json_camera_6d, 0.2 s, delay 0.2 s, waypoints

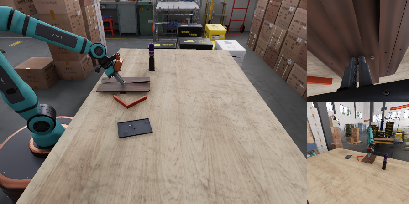R -188 -121 1093, 53 69 50, -1 -58 81, 6. Base. Camera 572, -1 -82 -58
{"arm": {"position": [-0.188, -0.121, 1.093], "rotation": [-0.850, 0.430, 0.304, -0.005, -0.584, 0.812], "gripper": 0.006}, "base": [0.000, 0.000, 0.000]}

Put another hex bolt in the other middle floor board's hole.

{"arm": {"position": [-0.187, -0.120, 1.095], "rotation": [-0.851, 0.427, 0.306, -0.001, -0.584, 0.812], "gripper": 0.000}, "base": [0.001, -0.001, 0.000]}
